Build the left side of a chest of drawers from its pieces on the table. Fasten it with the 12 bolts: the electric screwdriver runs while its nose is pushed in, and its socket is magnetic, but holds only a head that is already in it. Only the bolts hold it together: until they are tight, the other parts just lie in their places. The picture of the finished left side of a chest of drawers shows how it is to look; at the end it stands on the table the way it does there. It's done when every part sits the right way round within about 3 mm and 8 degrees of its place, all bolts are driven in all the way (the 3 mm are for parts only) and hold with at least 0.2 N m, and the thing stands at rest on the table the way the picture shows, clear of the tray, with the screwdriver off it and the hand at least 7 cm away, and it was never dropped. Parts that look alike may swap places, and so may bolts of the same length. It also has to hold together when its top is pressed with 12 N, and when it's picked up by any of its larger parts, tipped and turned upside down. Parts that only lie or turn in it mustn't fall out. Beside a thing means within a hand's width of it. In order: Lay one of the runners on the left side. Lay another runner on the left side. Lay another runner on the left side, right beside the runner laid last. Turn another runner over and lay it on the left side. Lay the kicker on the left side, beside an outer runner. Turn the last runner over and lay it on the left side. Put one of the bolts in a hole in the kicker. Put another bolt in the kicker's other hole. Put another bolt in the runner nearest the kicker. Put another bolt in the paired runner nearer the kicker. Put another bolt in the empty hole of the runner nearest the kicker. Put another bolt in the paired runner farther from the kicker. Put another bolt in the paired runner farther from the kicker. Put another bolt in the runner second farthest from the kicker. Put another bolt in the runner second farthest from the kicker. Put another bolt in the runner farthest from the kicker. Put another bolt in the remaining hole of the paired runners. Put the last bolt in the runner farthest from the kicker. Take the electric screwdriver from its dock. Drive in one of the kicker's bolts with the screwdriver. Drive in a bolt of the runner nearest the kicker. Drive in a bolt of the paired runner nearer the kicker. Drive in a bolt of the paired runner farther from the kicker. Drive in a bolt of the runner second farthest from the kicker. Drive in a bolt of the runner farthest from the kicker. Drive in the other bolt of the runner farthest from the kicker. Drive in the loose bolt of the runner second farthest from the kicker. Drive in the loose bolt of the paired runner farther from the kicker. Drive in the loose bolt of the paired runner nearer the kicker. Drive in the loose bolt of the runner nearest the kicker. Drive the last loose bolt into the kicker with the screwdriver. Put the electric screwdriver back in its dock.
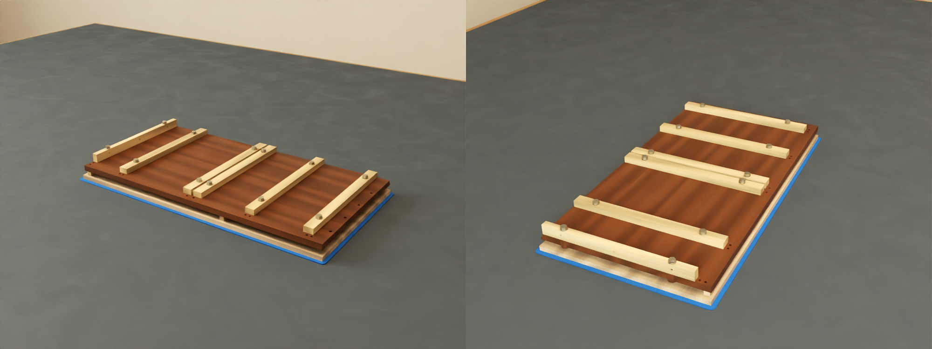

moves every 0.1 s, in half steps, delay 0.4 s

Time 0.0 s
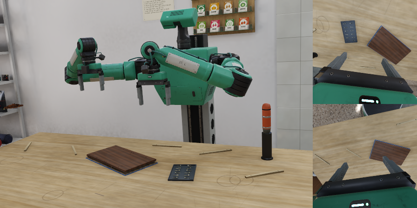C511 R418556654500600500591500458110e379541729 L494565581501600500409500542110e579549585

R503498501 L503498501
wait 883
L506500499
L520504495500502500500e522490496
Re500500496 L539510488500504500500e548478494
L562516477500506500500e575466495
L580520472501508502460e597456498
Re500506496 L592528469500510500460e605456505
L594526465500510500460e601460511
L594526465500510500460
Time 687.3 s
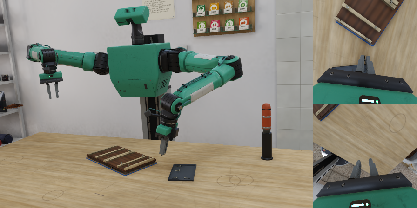C511 R362566677501600501406501466025e318508759 L497616581480597511545499589007e581538628

L440496560482514471500e406484466
L439496558480514472500
L439498558481514474500
L439500558481514474500
L439498558478514473500
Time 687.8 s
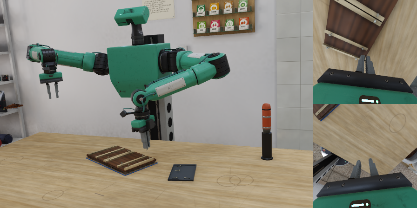C511 R362566677501600500406501466025e318508760 L482615595506600498556498583007e563534620

L438502559477514476500e365496497
L438504559477516476500
L440510556478514477500
L445516551479512479500
L460520537484510485500
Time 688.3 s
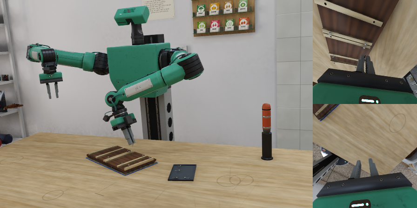C511 R362566677501600501406501466025e318508760 L465614611530592477566498575007e532532614

L479520521491506491500
L492512511496502497500
L500504504
L503500501
hold
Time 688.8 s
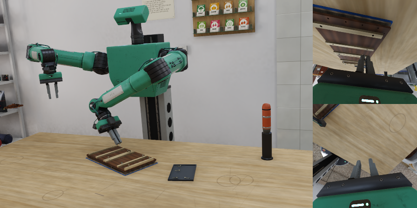C511 R362566678501600500406501466025e318507759 L448618627545576452575497566007e499535618

hold
hold
hold
hold
hold
hold
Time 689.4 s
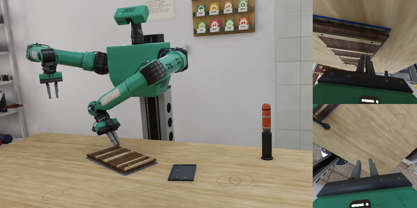C511 R362566678501600500406501466025e318507759 L446620628545574451576497565007e496536619

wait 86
L505502502
L509504505499500503500
L509506505497500504500
L508508503
L505508502499500503500
L503504501
L501502502
hold
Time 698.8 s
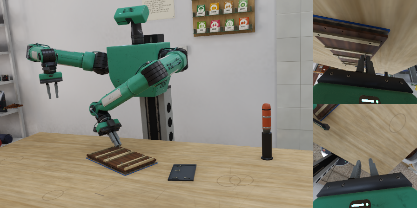C511 R362566678501600500406501466025e318507759 L447621628544574450576499565007e497537619

hold
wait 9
L503502501
L503506501
L503506501
L503506501
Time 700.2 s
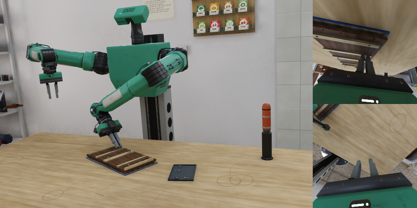C511 R362566678501600500406501466025e318507759 L448622628543575450576500565007e497538619

hold
L503500501500500500514
L503498501500500500507
hold
hold
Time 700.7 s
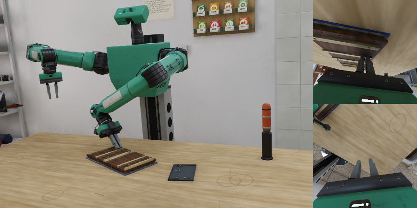C511 R362566678501600500406501466025e318507759 L448624628543575450576500565007e497539619

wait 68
L501488502501498502500
L499474503503498501500
L512464488507496505500e532472489
Re500502496 L533460466513492514500
L547468450519488520500
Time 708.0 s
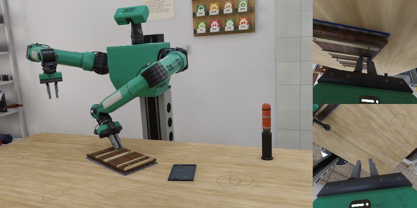C511 R362566678501600500406501466025e318507759 L448624628543575450576500565014e497539619

L554482443521486521500e613482481
L554486438522486523500
L554492441522486523500
L554494441520486524500
L555496440518484524500
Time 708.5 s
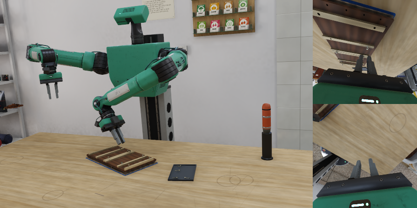C511 R362566678501600500406501466025e318507759 L453616622539583460572500570014e512533615

L553498439518484524500
L549498441518486527500
L549498441518486527500e579508522
Re502498495 L553498439517486525500
L550502438515486526500e561512521
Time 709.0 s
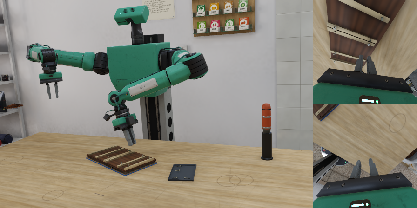C511 R362566678501600500406501466025e318508760 L466614607525595481562499578014e544532615

Re500506496 L550504438514486529500
L548498434514486529500e545516520
Re500494496 L549504436513486527500
L550508438511486528500
L546502435510484531500
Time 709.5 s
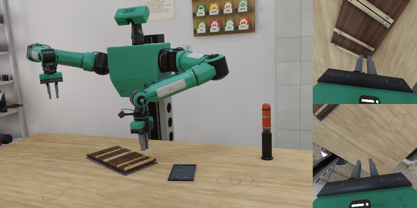C511 R362566678501600501406501466025e318508760 L481615588499600502550499587014e566535621

L547510437512484530500
L548508434509486529500
L547512437508486530500
L545514438508486530500
L542518440507486528500
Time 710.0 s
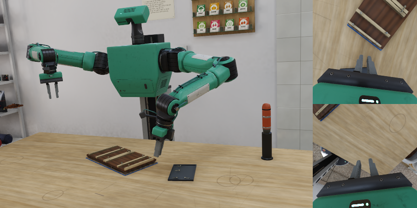C511 R362566677501600500406501466025e318507760 L494616569471595512537500593014e576540626

L536522442506486526500
L523524460503490521500
L511524481501494511500
L504514494
L500504500
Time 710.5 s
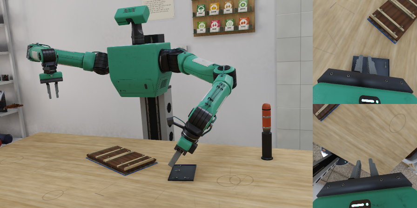C511 R362566677501600500406501466025e318507760 L506619553446583515526500597014e574550626

hold
L499498503500500500500
hold
hold
hold
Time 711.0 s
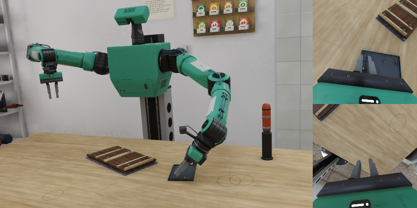C511 R362566677501600500406501466025e318507760 L511625545435575513519500598014e568556625

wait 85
L498500505
L491504509
L489508510
L494508510497500499500
L499504507
L501500506
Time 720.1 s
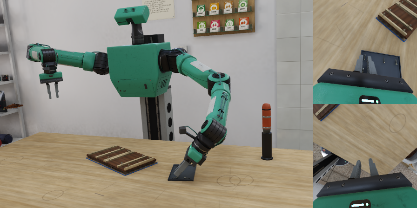C511 R362566677501600500406501466025e318507760 L510626545435575513519500598014e568556625

L501498506
L502498508
L500498509
L500498509e498494496
hold
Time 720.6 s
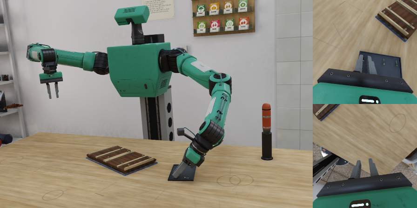C511 R362566677501600500406501466025e318507760 L509627546435575512519501598014e569557626

hold
L501494502500498500500
L504488498500492500500
L506484495500486500500
L508486494500482500500
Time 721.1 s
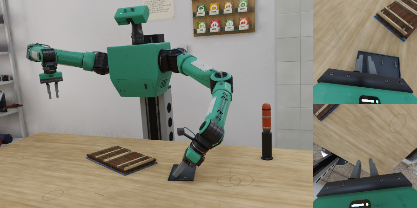C511 R362566677501600500406501466025e318507760 L509627548435575512519501598014e571556626

L507490497500484500500
hold
hold
hold
hold
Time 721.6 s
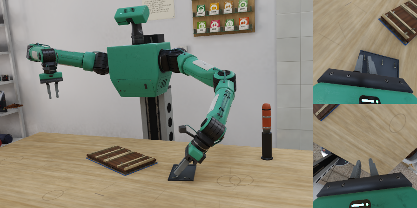C511 R362566677501600500406501466025e318507760 L510625546435575506510500600014e575555628

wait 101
L501496502
L502486504
L501472506
L503456516500502500500
L508448530500506500500
L515468553501508502500
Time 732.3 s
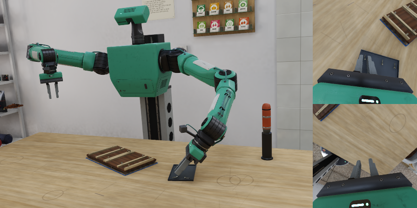C511 R362566677501600500406501466025e318507760 L511625546434575504506500600014e576554628

L515496568501510502500e547488528
L510526557500510500500
L502542537500508500500
L499540521
L498526510
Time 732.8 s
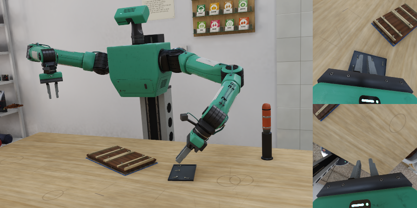C511 R362566677501600500406501466025e318507760 L513616555434575507511500599014e585550633

L498510505
L499502503
hold
hold
hold
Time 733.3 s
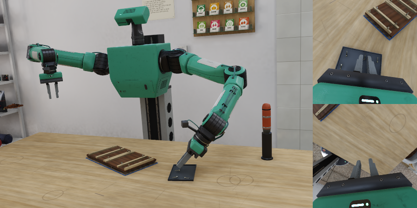C511 R362566677501600501406501466025e318508759 L514625562435575510515500599014e589551636

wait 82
L499500503500502500500
L495506504500508500500
L492512506500514500500
L493512503500510500500
L495508503
L499504503
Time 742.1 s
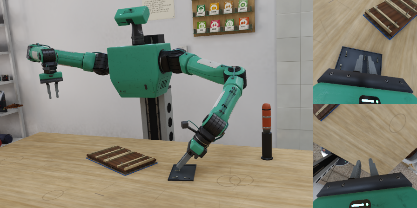C511 R362566677501600500406501466025e318508760 L514625562435575511517500599014e588552635

L501500502
hold
L499498503500500500487
hold
hold
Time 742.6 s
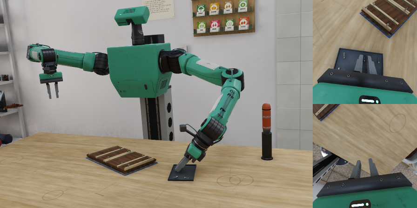C511 R362566677501600500406501466025e318508760 L512628562436575515522500597014e585554634

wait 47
L499490503
L495476504499502498500
L486464511497504493500
L462462527496510482500e496466491
L445464538493514472500
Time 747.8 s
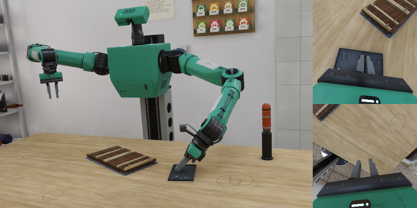C511 R362566677501600500406501466025e318508760 L512628562436575515522500597007e585554634

L436470542491514469500
L433478546491514469500
L433484546490516469500
L435486545489516468500e449474467
L434488543487514469500
